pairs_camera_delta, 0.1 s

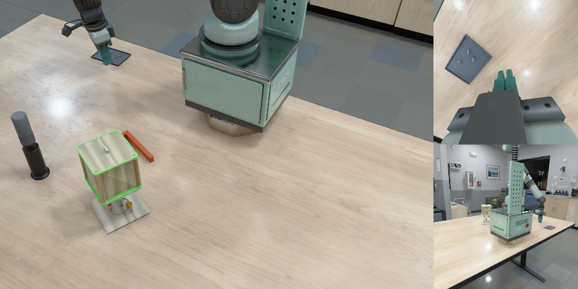R -353 -274 1471, 10 67 74, 45 63 -63, 6. Camera 893, 1 -72 -70

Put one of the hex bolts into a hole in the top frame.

position x=+22 y=+22 z=-42 rotation rx=+1.8 ry=-3.3 rz=-7.5 grip=-6
